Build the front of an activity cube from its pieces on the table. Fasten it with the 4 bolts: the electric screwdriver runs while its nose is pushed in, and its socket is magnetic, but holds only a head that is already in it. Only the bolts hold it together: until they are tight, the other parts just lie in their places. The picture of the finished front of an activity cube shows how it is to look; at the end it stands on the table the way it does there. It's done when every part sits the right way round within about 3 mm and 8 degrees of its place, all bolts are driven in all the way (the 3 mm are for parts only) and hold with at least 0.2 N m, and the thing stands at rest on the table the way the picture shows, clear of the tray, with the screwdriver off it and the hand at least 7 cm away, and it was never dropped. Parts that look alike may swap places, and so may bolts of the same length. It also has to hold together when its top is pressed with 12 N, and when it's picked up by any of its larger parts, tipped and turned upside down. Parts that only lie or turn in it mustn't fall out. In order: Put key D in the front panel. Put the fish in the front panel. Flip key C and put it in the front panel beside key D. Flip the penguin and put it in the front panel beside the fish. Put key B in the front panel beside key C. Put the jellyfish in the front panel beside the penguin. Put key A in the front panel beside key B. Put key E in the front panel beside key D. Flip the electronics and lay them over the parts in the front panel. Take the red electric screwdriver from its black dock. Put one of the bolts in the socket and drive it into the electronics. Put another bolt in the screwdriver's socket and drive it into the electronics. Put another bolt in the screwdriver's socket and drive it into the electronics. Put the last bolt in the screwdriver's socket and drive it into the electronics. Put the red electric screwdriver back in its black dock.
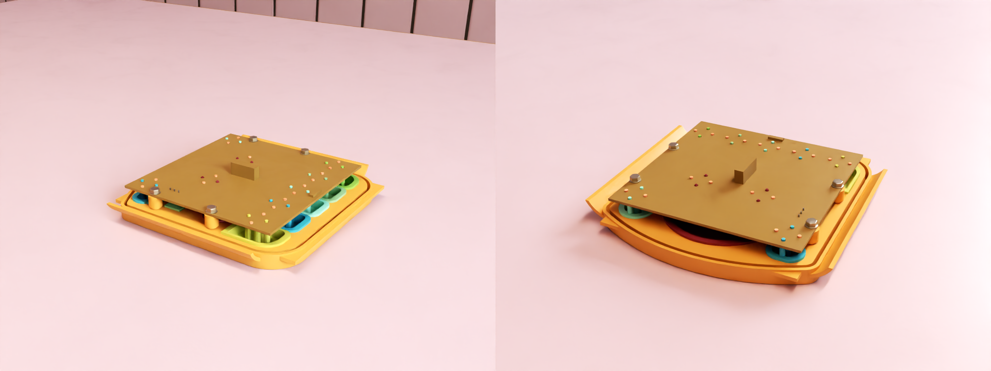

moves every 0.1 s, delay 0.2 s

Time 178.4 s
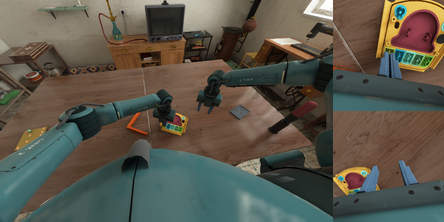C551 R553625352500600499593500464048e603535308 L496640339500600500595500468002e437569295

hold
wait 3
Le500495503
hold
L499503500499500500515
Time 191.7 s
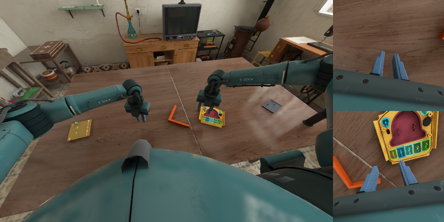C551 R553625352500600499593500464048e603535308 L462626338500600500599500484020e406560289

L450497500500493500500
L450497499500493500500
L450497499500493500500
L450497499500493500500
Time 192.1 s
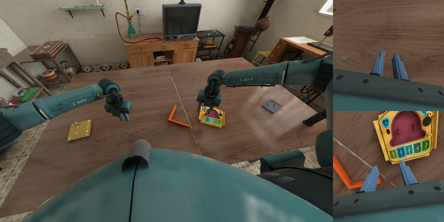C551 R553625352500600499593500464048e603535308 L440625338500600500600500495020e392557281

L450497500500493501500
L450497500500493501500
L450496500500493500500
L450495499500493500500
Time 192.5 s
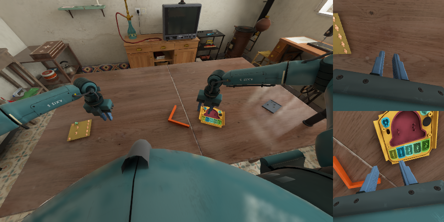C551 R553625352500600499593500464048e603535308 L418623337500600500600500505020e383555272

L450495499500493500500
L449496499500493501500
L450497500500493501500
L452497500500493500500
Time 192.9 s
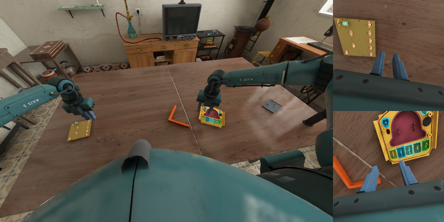C551 R553625352500600499593500464048e603535308 L395621337500600500599500516020e378553265

L456497499500494500500
L462500499500495501500
L472504500500496501500
L486510500
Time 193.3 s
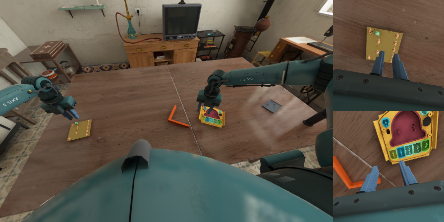C551 R553625352500600499593500464048e603535308 L374620337500600500597500526020e376552263

L495511500
L499506500
hold
L500500500
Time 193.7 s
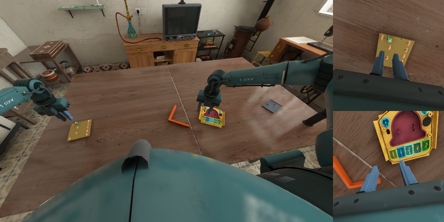C551 R553625352500600499593500464048e603535308 L367623336500600499596501530020e377553264

hold
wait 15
L500503501
L499509504
L498515507
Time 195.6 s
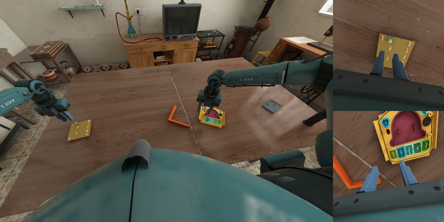C551 R553625352500600499593500464048e603535308 L366624337499600500596501529020e377553264

L498520508501499499500
L498521507
L498519505
L499516503
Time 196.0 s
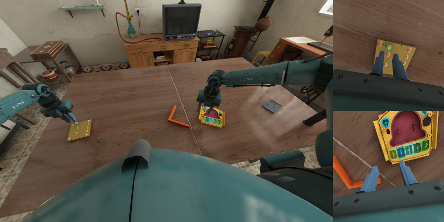C551 R553625352500600499593500464048e603535308 L366631339500600500595500530020e380556268

L500512501
L500508500
L499506500
L500504500
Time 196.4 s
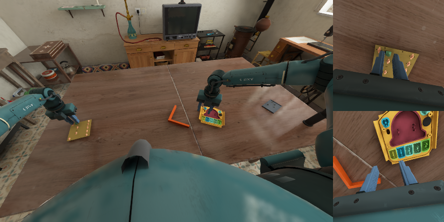C551 R553625352500600499593500464048e603535308 L365637340500600500595500530020e384559271

hold
hold
hold
L500500500500500500480
hold
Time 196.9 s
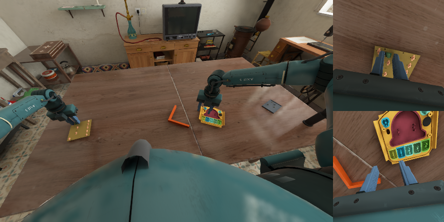C551 R553625352500600499593500464048e603535308 L365639340500600501595500530020e385560272

hold
hold
hold
hold
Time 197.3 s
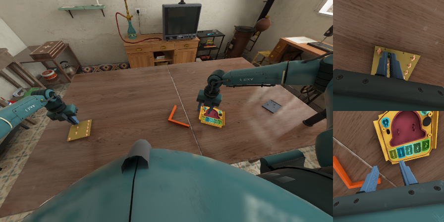C551 R553625352500600499593500464048e603535308 L365639340500600501595500530007e385560271

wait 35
R497499499499501502470 L500496500
R491498496498502506500 L500490500
R484497492496504513500 L505482500500501498500
R474495487494506520500 L515476499502503494500
R468492484492507525500 L529475499504504489500
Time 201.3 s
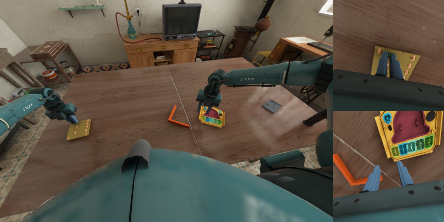C551 R550624350493600497592505462034e604535308 L366636340501600500595499530007e384559271

R464490482490508528500 L543481498506506484500
R462489482489509530500 L553487498507508481500e490499484
R461487482488509530500 L556490498507508479500
R461485482488508530500 L556491497507508478500
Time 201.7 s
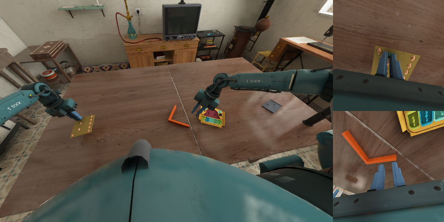C551 R536621343456589488580533449018e609540303 L380626340519598507596480522007e378557264

R462485482487507530500 L555490497508508479500
R462485482486506530500 L555489497508508479500
R463484482486506531500 L556489497508508479500
R464484483486505530500 L556489497509508479500
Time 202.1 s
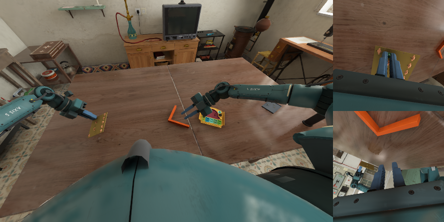C551 R519615335420557481553552433018e611549299 L404622339549586513586450506007e376559258

R466485484486504527500 L555489497510507479500
R470488486488503523500 L553489498510505480500
R473491489491503517500 L552488497511504480500
R477494492494502511500 L552487497512504480500
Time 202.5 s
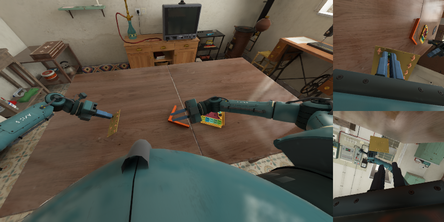C551 R503608328403515479526553419018e608563297 L429618338574565517567426489007e377566256

R482497494 L552487497512504480500
R489500498 L551487497512503480500
R495500499 L552486495512503480500
R500500499500500500500 L549487495511503481500
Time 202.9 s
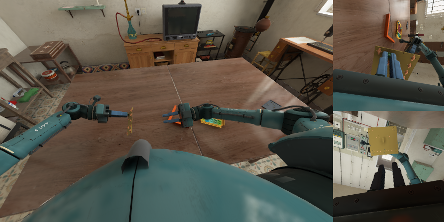C551 R494606325402500481517550415018e603572296 L452612336591536521541414471007e382576254

L543489496510503483500
L533492497508502487500
L523494498506502491500
L513497499503501495500
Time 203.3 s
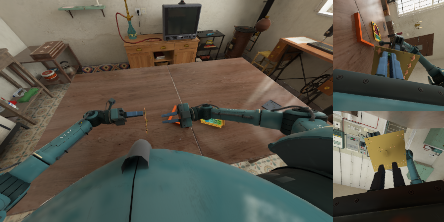C551 R494606325402500481517550415018e603572297 L472607335598507520516412456007e392588254

L506499499e501502502
Re500498503
hold
hold
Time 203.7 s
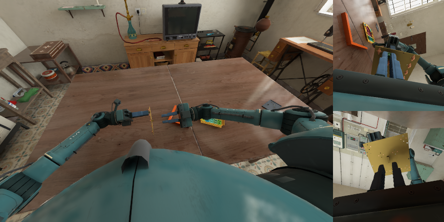C551 R494606325402500481517550415018e603572297 L477605334598500519509413452007e397592254

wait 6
R499500500
R495500499
R491500498
R486500497500499500500
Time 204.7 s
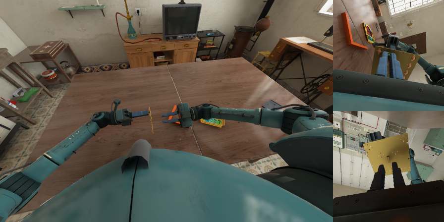C551 R494605325402500481517550415018e603571297 L477605334598500519510413452007e396592254

R483501496
R484501497
R487500497
R491500498
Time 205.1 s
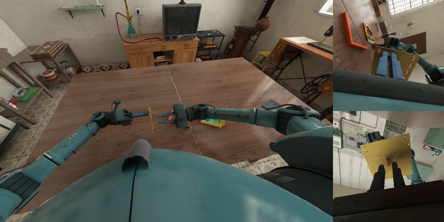C551 R488606324402500480517550415018e600573299 L477605334598500519510413452007e396592254

R493500498
R494500499
R496500499
hold
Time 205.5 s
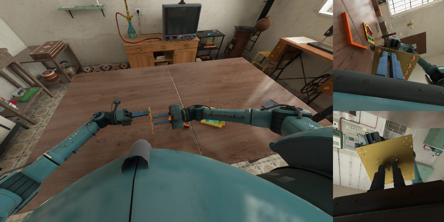C551 R484606323402500480517550415018e597574300 L477605334598500519510413452007e396592254

hold
R500500500500500500482
hold
hold
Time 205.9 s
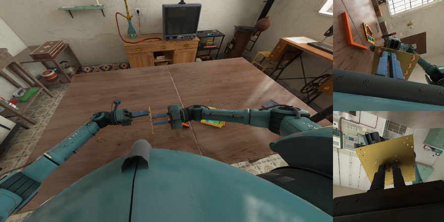C551 R483606322402500480517550415018e597575301 L477605334598500519510413452007e396592254

hold
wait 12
L500500501501500500515
L500500501501500500513
hold
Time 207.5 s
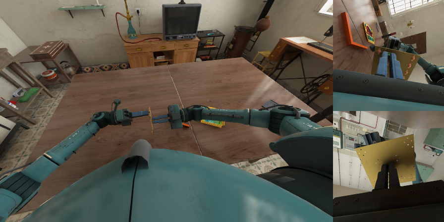C551 R483606323402500480517550415005e597575301 L477605334598500519510413452007e396592254

R500499500
hold
hold
hold
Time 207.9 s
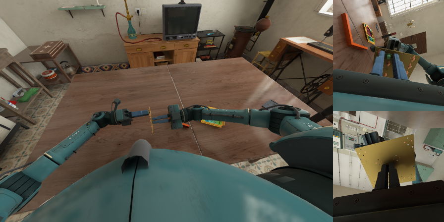C551 R483606322402500480518550415005e597575301 L477605334598500519510413451020e396592255

L495500499
L488500497
L479500496
L472501495499500502500
R505501502501500498500 L470509495497500511500
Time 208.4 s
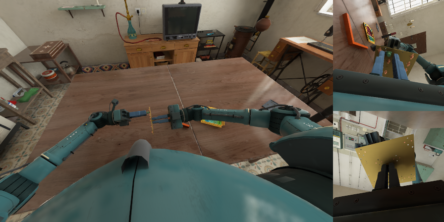C551 R483606322402500480517550415005e597575301 L473605333598500519509413451020e395591254

R512504505503499494500 L470517496496500520500
R521507508506498489500 L472522497495500527500
R530509512508498485500 L472526498494500532500
R539512515510498481500 L474524499494500532500
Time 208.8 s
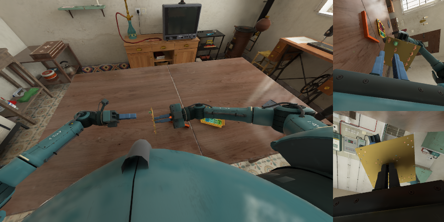C551 R486607324402507479521551417005e598572301 L460610332596522519528415455020e387585251

R545514517511497479500 L475521499494500529500
R548514519512497477500 L480517499495500523500
R548514519512497477500 L487511499497500515500
R549513519511496477500 L493505499499500508500
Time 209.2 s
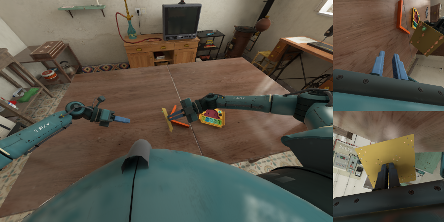C551 R504612331410538480540555426005e606559301 L449620331576563515563432462020e379572254

R550513520511495476500
R549513520511495476500e503475501
R548513520510494477500
R550512520509493476500
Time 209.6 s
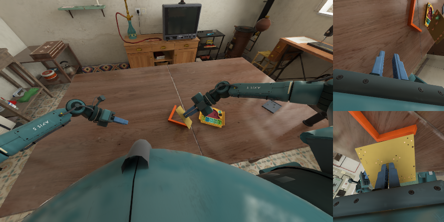C551 R526618339430570484562549439005e611546300 L446622331569571514570439463020e378569255

R551512519508493476500
R551510519508493476500
R551510520508493476500 L500500500
R546510518507493478500
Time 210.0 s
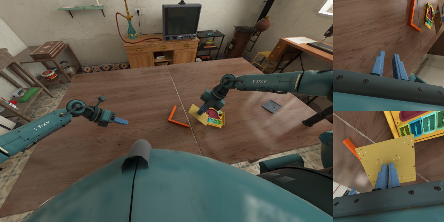C551 R548624348460591490582530451005e611539301 L446623331569571514570439463020e379569255

R541510516506494480500
R533510513505495484500
R525511510504496488500
R515513505503498492500
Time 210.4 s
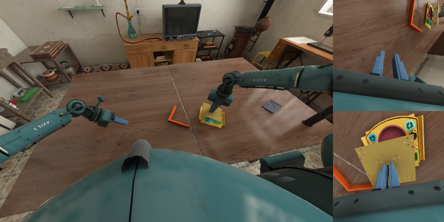C551 R568628355491600497592507461005e610537302 L446623331569571514570439463020e379569255

R505513501
R500509500
hold
hold
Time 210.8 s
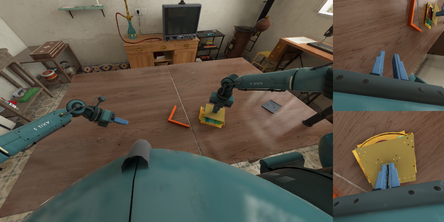C551 R573633357501600501593500464005e608538304 L446623331569571514570439463020e379569255

R500500499
hold
hold
hold
hold
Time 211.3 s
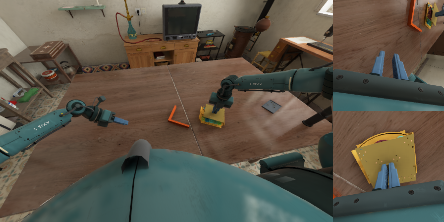C551 R573634357500600501593500464005e608538304 L446623331569571514570439463020e379569255

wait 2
R499501500500499500500
R498502500500498500500
R497503501500497500500
R496503501500497499500
R497503500500498499500
R499502499
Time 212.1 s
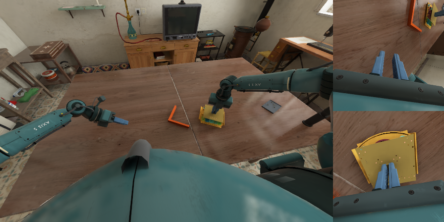C551 R572635357501600501594500467005e607539304 L446623331569571514570439463020e379569256

hold
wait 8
R500501500
R500502500
R499502500
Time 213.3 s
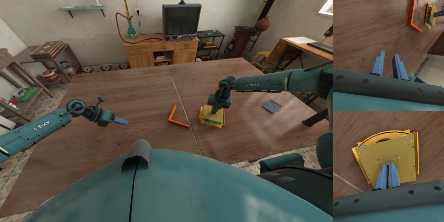C551 R571635357501600501595499468005e607539305 L446623331569571514570439463020e379569255

R499502500
R500503500
R500503500
R499502500
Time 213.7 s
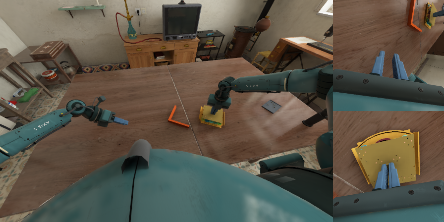C551 R571636357501600501595499468005e606539305 L446623331569571514570439463020e379569255

R499502500
R500502500
R500502500
R500503500
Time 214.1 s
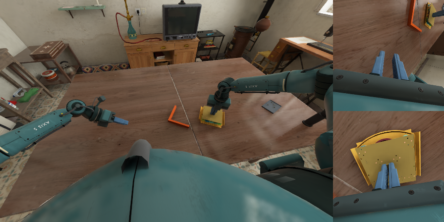C551 R571638357501600501595499468005e606540306 L446623331569571514570439463020e379569256

R500503501
R500502501
R500503500
R500504500
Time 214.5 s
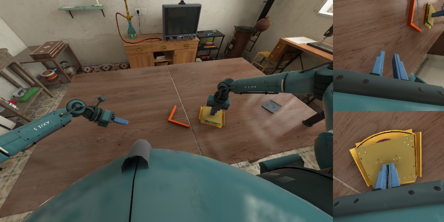C551 R571638357501600500595499468005e605540306 L446623331569571514570439463020e379569256

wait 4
Re510526488
hold
hold
hold
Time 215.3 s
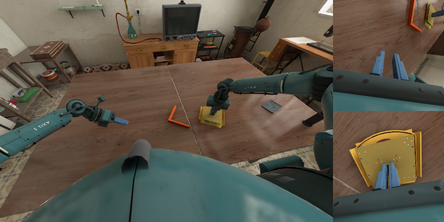C551 R571638357501600500595499469005e607544305 L447623331569570514570439463020e379569256

hold
R502502499500502500500
hold
R502502499500500500500
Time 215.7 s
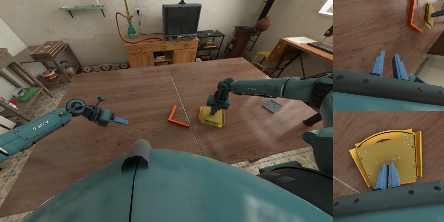C551 R571638357501600500595499468005e608546303 L446622331569571514570439463020e378569256

R502502499500498499500
R502502500500497499500
hold
R501502501500501500500
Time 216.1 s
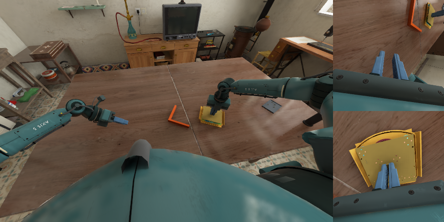C551 R571638357501600500595499469005e608546303 L446622331569571514570439463020e378569256

R501501501500502500500
R500501501500503500500
R500501500
R499501499500500500500
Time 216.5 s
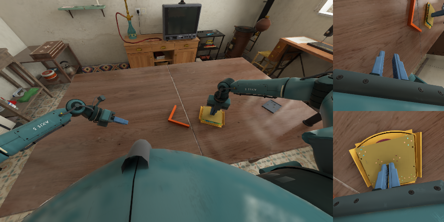C551 R571638357501600500595499469005e608546303 L446622331569571514570439463020e378569256

R499501499500498500500
R499502498500497500500
hold
R500502498499500500500
